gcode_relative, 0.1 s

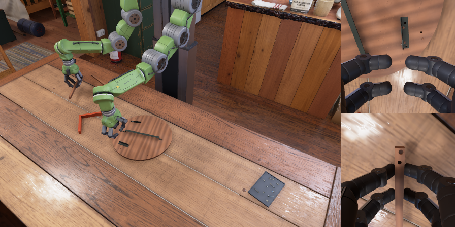R 413 -392 814, 1 -1 -100, -58 81 -1, 5, tips 18 -8 146, 18 13 146, -18 12 146, -18 -9 146. L 588 129 842, -12 -3 -99, 99 7 -12, 14, tips 18 15 130, 18 -15 131, -18 -15 130, -18 15 131. Base. Camera 1112 807 1710, -61 -42 -68, -56 83 0

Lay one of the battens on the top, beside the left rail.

T1 G91 G1 X0.1 Y0.4 Z7.5 A0.0 B0.0 C0.0 S0.0
T2 G91 G1 X0.0 Y0.0 Z0.0 A0.0 B0.0 C0.0 S13.5
